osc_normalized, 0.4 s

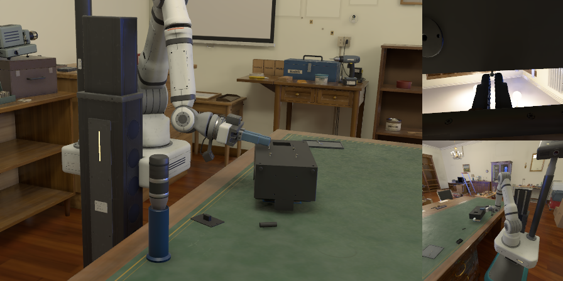R -139 -488 143, 21 -96 -18, 98 21 0, 6. Base. Camera -1402 -920 461, 88 41 -24, 43 -90 3

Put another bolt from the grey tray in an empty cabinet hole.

[0.003, -0.010, -0.013, 0.000, 0.000, 0.000, 1.00, 0.000, 0.000, 0.000]
